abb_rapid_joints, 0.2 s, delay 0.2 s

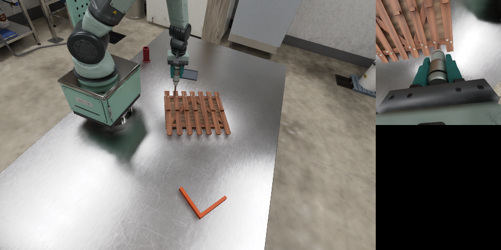R joints -27 33 27 132 -39 22 -31, 229 243 157, 0 2 -100, -89 -46 -1, 33. Camera 527 -560 773, -16 64 -75, 92 37 12
MoveAbsJ [-26.7,33.2,26.8,131.7,-39.5,21.9,-30.8], vmax, fine, tool0;
g_MoveTo 33.4;

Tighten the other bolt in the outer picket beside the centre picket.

MoveAbsJ [-27.1,33.8,26.3,131.7,-39.8,21.7,-30.4], vmax, fine, tool0;
g_MoveTo 23.4;
